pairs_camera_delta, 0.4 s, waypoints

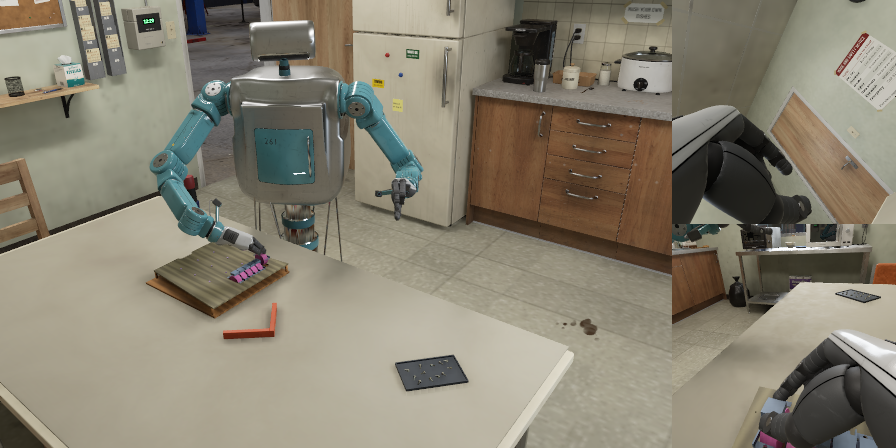R -233 80 1749, 48 41 78, 78 22 -59, 5, tips 16 32 124, 15 61 125, 6 45 66. L 166 -36 1556, -13 80 -58, 10 60 80, 14, tips 15 -26 124, 15 -68 125, 6 -44 74. Base. Camera 899, -3 -90 -43

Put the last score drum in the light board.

R: position x=-1 y=+10 z=+3 rotation rx=-0.5 ry=+0.2 rz=-0.4 grip=-5 thumb thumb_x=+0 thumb_y=+5 thumb_z=-1 index index_x=+1 index_y=-6 index_z=-1 middle middle_x=+0 middle_y=+0 middle_z=+0 | L: position x=+0 y=+0 z=+0 grip=-1 thumb thumb_x=+0 thumb_y=+0 thumb_z=+0 index index_x=+0 index_y=+0 index_z=+0 middle middle_x=+0 middle_y=+0 middle_z=+0
